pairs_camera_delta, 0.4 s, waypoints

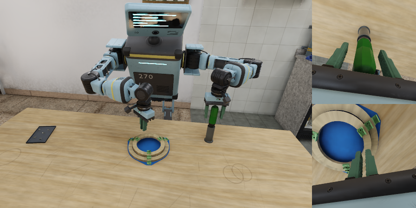R -65 122 969, -5 86 51, -67 -41 62, 9. L 294 60 954, -2 88 47, -100 -5 4, 66. Base. Camera 656, 2 -88 -47

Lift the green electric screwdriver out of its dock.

R: position x=-95 y=-2 z=+0 rotation rx=+0.8 ry=-6.8 rz=-4.3 grip=+1 | L: position x=+0 y=+5 z=+3 grip=-37 | base forward=+0 left=+0 turn_left=+0.0
